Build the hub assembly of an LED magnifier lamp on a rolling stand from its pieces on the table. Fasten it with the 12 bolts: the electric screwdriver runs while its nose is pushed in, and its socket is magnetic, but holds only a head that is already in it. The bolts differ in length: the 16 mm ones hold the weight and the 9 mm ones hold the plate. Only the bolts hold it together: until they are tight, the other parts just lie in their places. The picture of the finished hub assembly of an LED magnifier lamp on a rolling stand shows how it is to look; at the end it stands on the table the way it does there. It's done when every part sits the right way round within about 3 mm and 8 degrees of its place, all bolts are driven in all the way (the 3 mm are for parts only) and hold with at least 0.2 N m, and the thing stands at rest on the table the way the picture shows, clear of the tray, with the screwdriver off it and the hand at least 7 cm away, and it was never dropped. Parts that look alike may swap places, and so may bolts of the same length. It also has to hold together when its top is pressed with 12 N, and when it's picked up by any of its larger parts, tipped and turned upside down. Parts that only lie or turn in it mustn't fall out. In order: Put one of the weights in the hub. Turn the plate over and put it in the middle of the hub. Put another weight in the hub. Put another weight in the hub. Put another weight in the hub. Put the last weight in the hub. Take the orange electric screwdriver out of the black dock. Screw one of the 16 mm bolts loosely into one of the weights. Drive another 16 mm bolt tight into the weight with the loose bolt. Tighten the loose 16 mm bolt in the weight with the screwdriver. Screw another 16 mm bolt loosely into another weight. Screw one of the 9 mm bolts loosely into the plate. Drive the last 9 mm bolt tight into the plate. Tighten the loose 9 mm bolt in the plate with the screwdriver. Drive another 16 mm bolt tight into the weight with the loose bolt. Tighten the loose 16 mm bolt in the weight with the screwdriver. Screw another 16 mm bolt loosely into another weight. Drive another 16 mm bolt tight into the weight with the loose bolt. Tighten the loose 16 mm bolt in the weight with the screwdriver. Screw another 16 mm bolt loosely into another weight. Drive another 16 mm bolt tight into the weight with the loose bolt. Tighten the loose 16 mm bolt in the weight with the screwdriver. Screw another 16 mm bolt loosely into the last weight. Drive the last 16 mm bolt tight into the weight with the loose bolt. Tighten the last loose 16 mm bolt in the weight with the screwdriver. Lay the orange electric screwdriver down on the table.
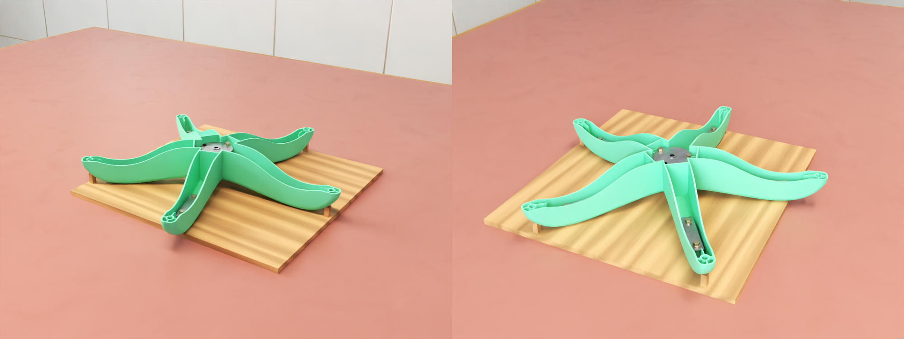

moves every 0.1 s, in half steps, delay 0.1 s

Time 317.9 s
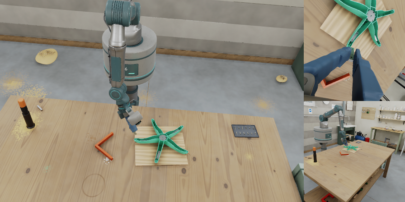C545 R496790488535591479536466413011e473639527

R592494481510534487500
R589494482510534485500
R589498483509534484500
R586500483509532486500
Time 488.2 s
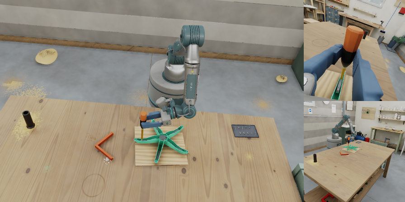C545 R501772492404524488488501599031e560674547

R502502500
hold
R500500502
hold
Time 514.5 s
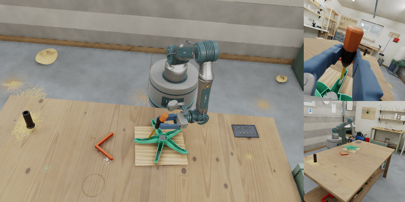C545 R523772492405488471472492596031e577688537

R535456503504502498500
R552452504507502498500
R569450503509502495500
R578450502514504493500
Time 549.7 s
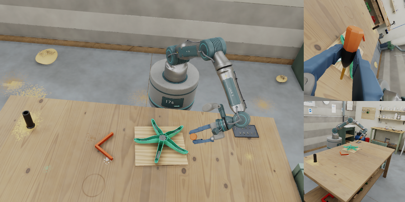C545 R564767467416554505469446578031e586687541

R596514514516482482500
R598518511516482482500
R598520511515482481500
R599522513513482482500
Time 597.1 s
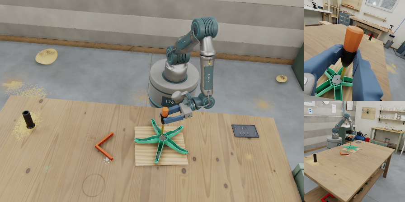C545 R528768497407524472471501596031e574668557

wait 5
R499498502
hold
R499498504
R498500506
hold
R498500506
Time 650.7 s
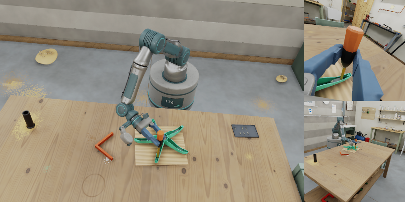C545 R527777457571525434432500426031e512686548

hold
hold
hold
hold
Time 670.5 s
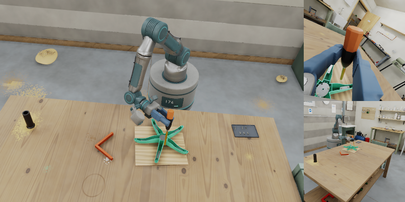C545 R540766483578511438444468424031e514675558

R575482531509464514500
R576484530508464516500
R575484531507466516500
R576484532507466517500
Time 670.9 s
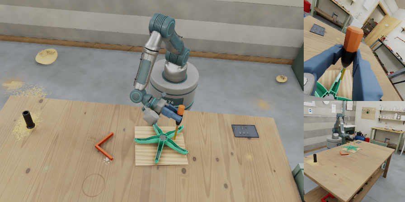C545 R556763488589523460469468411031e523669561

R575488533506466517500
R572490532505466519500
R570492535504466519500
R569494538503468519500
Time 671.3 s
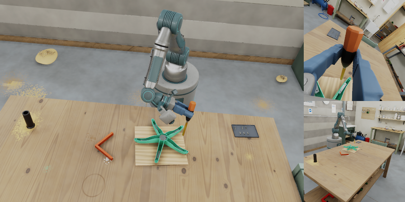C545 R569761494592535481492470405031e532665562

R569498540504468520500
R570500541504468520500
R570502540503466520500
R565504540502466521500
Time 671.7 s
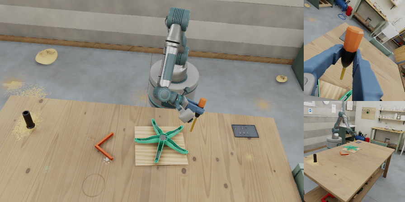C545 R585761503587550506522474406031e542662564

R562504542501468521500
R561504546500468521500
R560508547499468521500
R560510544499468519500
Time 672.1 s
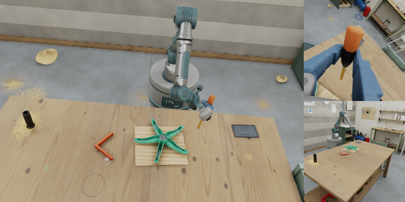C545 R598763511574562526547479414031e552660566

R559512545500468520500
R557512547499468520500
R552512550497468521500
R549512553496468521500
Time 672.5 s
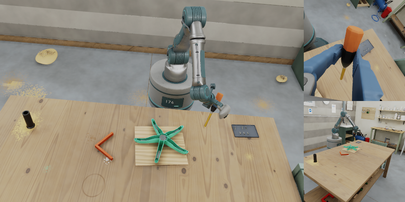C545 R609766519559571539566486426031e561660567

R547514552495468521500
R546516553495468519500
R543518553494468519500
R544520552493468519500
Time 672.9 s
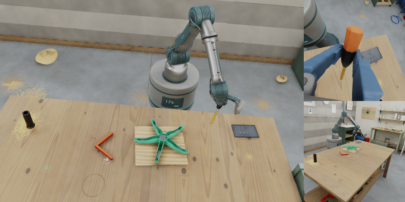C545 R620770531534581548584497446031e571659570

R542522552492468518500
R538522552491468518500
R535522552490468518500
R533524554490468519500
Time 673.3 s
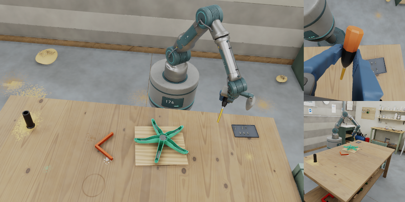C545 R629776542510587549594507468031e581660573

R532526553489468518500
R530528550490468517500
R526528548489468517500
R525532545488470516500
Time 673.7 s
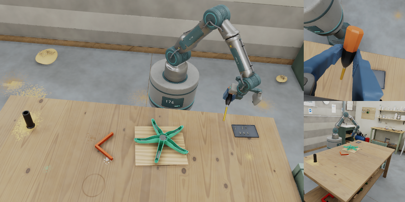C545 R636782552488590542598518489031e591662577

R526532544485470515500
R523532543486468514500
R521534542486468516500
R521536540487470513500
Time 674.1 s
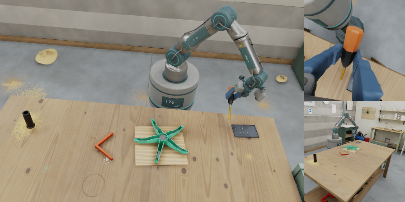C545 R641789559471591530596528507031e602666581

R517536535488474510500
R511534527490480510500
R506532516492486506500
R505530510494490505500
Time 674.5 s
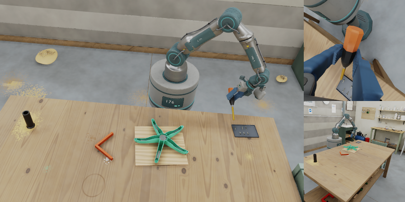C545 R645798567458590514589539523031e612670586

R503518505497494501500
R499506504
hold
hold
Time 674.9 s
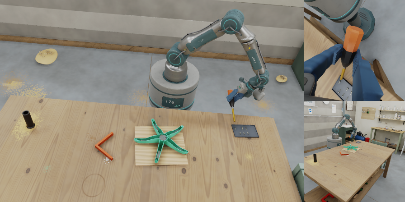C545 R645802567456589511588540526031e616673587

hold
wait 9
R499496502499500502500
hold
hold
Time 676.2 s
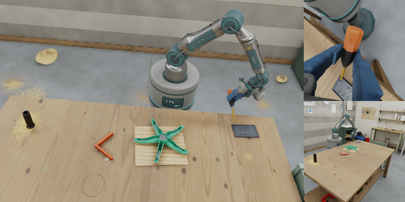C545 R645802567457589511588540526031e616673587

R498498499
R496502488
R493508478
R495510477
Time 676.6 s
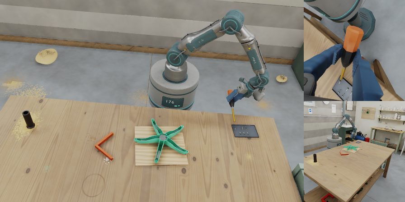C545 R645802566456589511588540526031e616674586

R498510480
R501506485
R499504489
R500502494
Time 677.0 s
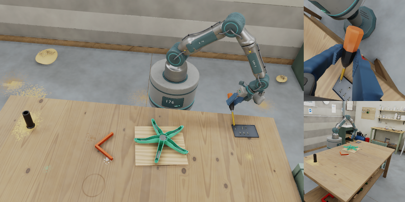C545 R645805562456589511588540526031e618676583

R500502494
R499500496
R499500496
R498500493
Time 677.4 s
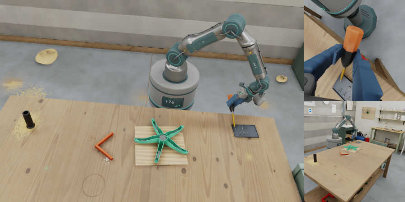C545 R645806560456589511588541525031e618677583

R500498489
R502498477
R502498465
R501500460
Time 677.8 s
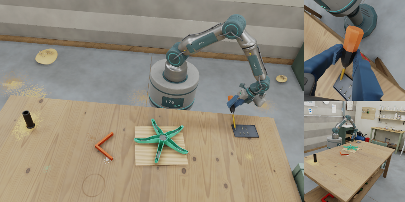C545 R646806557456589510588541525031e618677581

R502498463
R500498475
R500498487
R497498501
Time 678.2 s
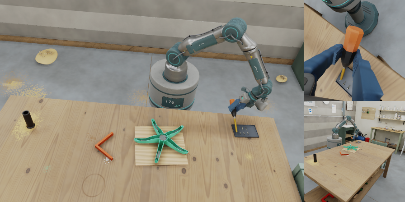C545 R646806549456589510588541525031e619680577

R497496509503500499500
R498494518498502499500
R500494523496502499500
R501494528492504499500
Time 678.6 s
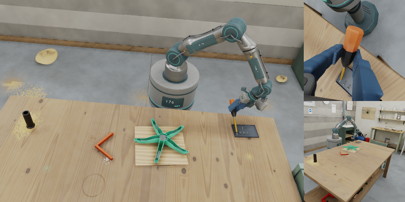C545 R646806550456589510588540525031e618679578

R501494530492504499500
R502496526490504499500
R504498520490502499500
R503504516491502501500
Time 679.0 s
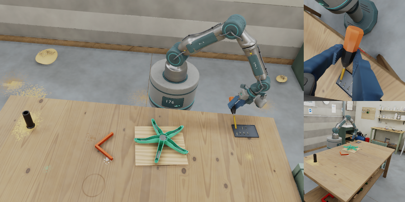C545 R647806556457590506589541520031e618677582

R503506511494502500500
R500502506496502501500
hold
R498494501498500499500
